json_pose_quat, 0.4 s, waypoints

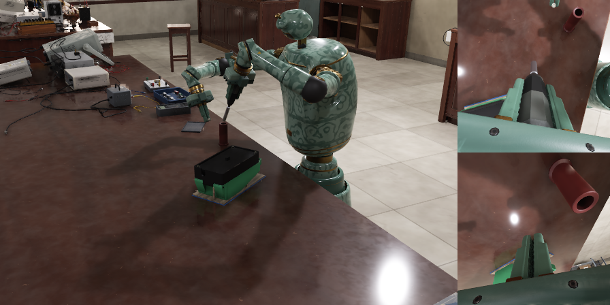R 536 -43 139, -22 46 -86, -96 -27 10, 4. L 485 208 309, 18 -39 -90, -97 -24 -9, 29. Base. Camera 982 2056 843, -23 -90 -37, -97 25 -1
{"right": {"position": [0.536, -0.043, 0.139], "rotation": [0.119, -0.760, 0.593, 0.238], "gripper": 0.004}, "left": {"position": [0.485, 0.208, 0.309], "rotation": [0.099, 0.761, -0.610, 0.198], "gripper": 0.029}, "base": [0.000, 0.000, 0.000]}

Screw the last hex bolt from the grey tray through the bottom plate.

{"right": {"position": [0.530, 0.045, 0.166], "rotation": [0.172, -0.778, 0.528, 0.295], "gripper": 0.000}, "left": {"position": [0.481, 0.189, 0.320], "rotation": [0.138, 0.768, -0.570, 0.258], "gripper": 0.019}}
